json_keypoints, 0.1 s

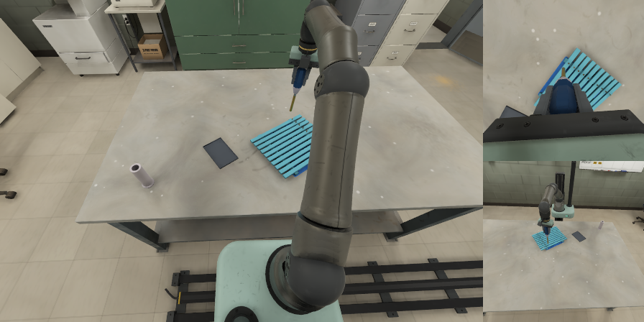R 706 -98 230, 0 1 -100, -27 -96 0, 34. Base. Camera 5 148 670, 57 -1 -82, -2 -100 0
{"arm": {"points": [706.5, -98.4, 350.0, 713.5, -71.9, 230.2, 699.3, -123.6, 229.9]}, "base": [0.0, 0.0, 0.000]}

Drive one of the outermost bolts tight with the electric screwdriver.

{"arm": {"points": [718.0, -119.4, 330.0, 724.3, -98.1, 210.1, 711.7, -139.8, 210.0]}}
